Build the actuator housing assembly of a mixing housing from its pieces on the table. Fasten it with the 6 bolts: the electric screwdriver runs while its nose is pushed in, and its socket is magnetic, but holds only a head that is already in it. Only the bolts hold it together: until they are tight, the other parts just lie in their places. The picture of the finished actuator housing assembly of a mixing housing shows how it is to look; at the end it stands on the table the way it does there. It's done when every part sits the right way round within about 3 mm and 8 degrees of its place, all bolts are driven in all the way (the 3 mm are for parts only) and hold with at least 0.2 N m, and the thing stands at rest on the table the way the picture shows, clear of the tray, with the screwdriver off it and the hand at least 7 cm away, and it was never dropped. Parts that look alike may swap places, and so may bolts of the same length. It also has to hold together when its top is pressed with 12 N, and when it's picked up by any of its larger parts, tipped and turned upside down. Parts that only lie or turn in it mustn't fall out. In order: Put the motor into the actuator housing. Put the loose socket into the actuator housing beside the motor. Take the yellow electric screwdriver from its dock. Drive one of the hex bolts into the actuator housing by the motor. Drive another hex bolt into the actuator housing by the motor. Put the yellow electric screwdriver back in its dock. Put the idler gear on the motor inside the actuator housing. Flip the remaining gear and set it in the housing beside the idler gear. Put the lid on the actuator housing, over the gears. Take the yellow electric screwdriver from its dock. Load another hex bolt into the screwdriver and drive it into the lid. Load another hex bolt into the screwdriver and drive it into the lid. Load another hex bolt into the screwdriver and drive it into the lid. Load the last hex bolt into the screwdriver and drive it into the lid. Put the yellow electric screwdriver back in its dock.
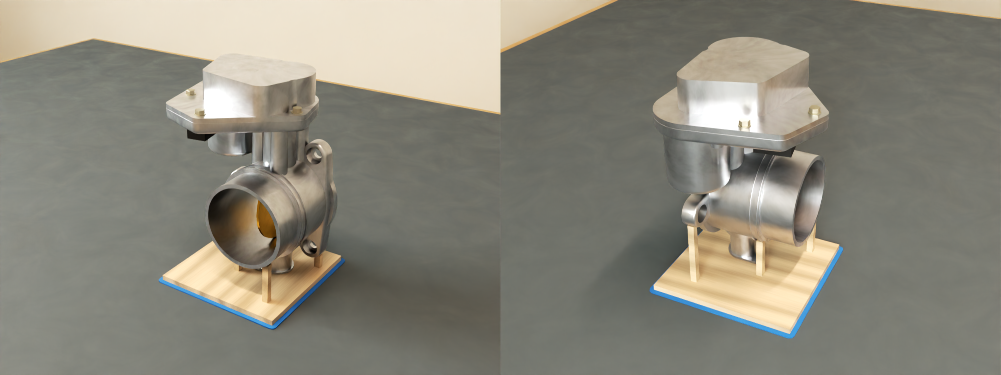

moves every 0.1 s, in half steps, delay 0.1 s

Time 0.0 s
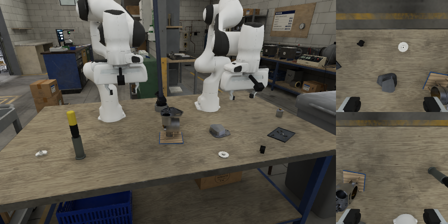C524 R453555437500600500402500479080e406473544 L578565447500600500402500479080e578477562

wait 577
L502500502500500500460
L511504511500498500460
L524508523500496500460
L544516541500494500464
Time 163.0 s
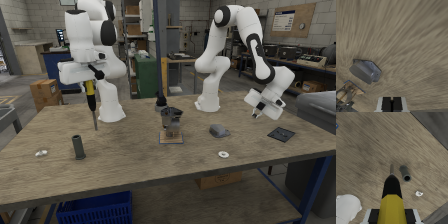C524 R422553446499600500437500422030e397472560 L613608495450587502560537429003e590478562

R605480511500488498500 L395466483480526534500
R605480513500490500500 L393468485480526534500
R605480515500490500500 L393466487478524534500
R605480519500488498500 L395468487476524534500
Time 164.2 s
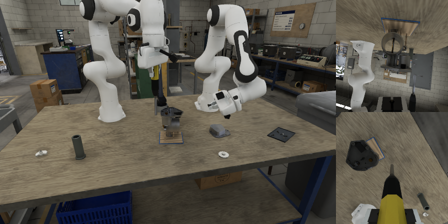C524 R489541461500600500458500409030e409472548 L547591487406535505497507400003e582479558

R594476540500488498500 L448484495491502511500
R596476544500488498500 L468488499495500506500
R594478548500488500500 L484492498
R591478550500488500500 L494496499
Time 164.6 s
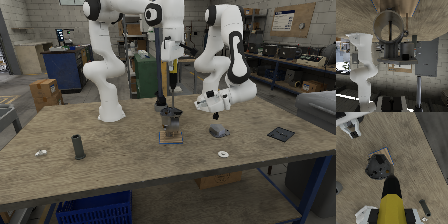C524 R510536470500600500466500406030e416474543 L537588487404528505495500400003e580479559

R589478549500490500500
R585480551500490498500
R579486550500488498500
R562494543500490498500
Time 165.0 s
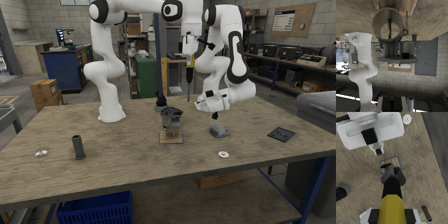C524 R528532481500600500474500403030e424477538 L536587487404528504496500400003e580479559

R543504531500494500500
R523510514
R508510505
R500504500500500498500
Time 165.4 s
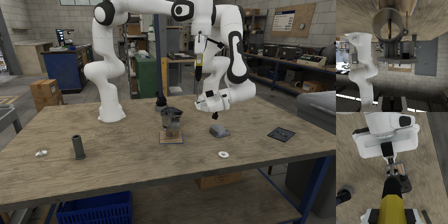C524 R536533486500600500478500402030e427478537 L536587487404528504496500400003e580479559

hold
L500498500
hold
hold
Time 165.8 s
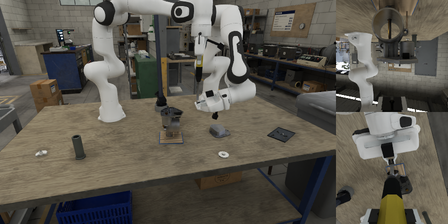C524 R536534486501600500478500402030e427478537 L536587487404528504496500400003e580479559

hold
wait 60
L500500500500500500509
hold
hold
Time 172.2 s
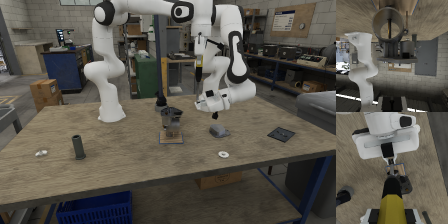C524 R536534486501600500478500402030e427478537 L536587487404528504496500400004e580479559

L500500500500500500509
hold
L500500500500500500509
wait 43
R500500500
R498506502
R498510502
R498508502
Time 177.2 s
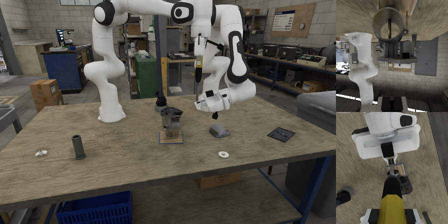C524 R536535487501600500478500402030e427478537 L536587487404528504496500400004e580479559

R500504502
R500504502
R500504500 L500500500500500504500
R498504500 L498500500500500518509
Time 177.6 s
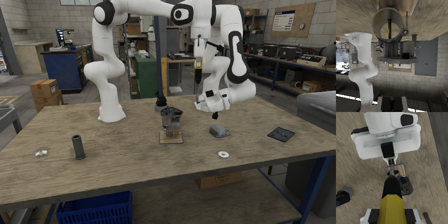C524 R536536487501600500478500402030e426478537 L536587487404527504495500400004e580479558

R498504500 L498500498503500532500
R500506500 L496500498502500538500
L498498498500500534500
R500504500 L500496500500500520500
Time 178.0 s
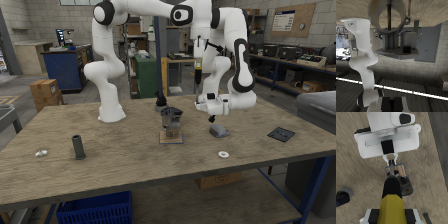C524 R536537487501600500478500402030e426477537 L535588487400506505495500400004e583483551

R500506500
hold
R500508500
R500508500
hold
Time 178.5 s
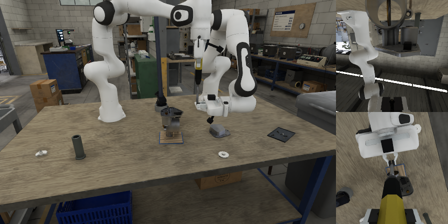C524 R536537487501600500478500402030e426478537 L536587487400501505495500400004e584485547

R498508500 L498498500
R498506500
R500504500
R500500500
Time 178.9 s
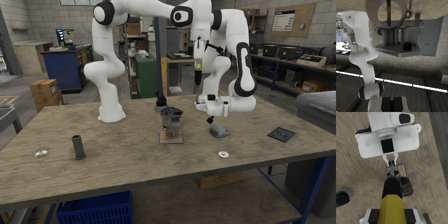C524 R536538487501600500478500402030e426478537 L535588487400501505495500400004e584485547

R500498502
R500494502
R502494500 L502498500
hold
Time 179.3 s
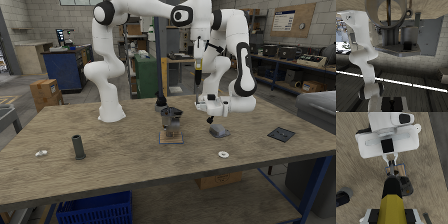C524 R536537487501600500478500402030e426477537 L535587487400500505495500400004e584485547

R500496500
hold
hold
hold
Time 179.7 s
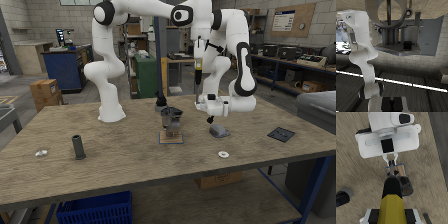C524 R536537487501600500478500402030e426478537 L536587487400500505495500400004e584485547

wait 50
L500500500500500500515
L500500500500500500507
hold
hold
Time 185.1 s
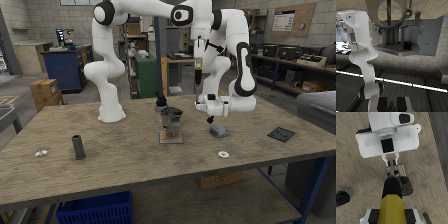C524 R536537487501600500478500402030e426478537 L536587487400501505495500400011e584485547

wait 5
R500494500 L504502500
R500490500 L510506499
R494486499 L526512499
R482482498 L540516500496500498500
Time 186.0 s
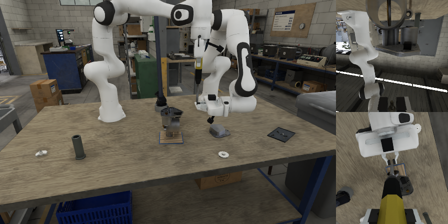C524 R536536487501600500478500402030e426477537 L537588487400501505495500400011e585486546

R458484496 L560522502489502489500
R436488493 L576526502480502478500
R414498493 L592530504471504469500
R402504492 L602530507466506462500
